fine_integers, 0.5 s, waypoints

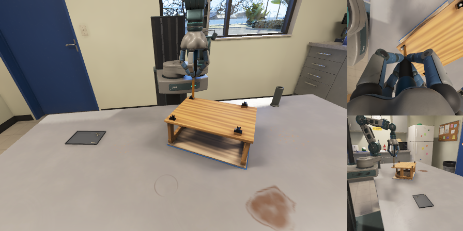R 354 48 262, 0 0 -100, 88 -47 0, 16, tips 0 -17 154, 18 0 155, 0 18 155, -18 0 155. Base. Camera 1024 -125 448, -86 10 -51, 14 99 -4
35371,4819,26241,26904,16216,31,1610,0,-1743,15438,1792,0,15472,0,1767,15483,-1780,0,15475,0,0,0

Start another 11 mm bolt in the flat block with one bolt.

35381,5055,26215,26897,16209,-15,118,100,156,14340,-1509,-300,13172,400,-1431,13182,1320,-300,13274,7,-9,0
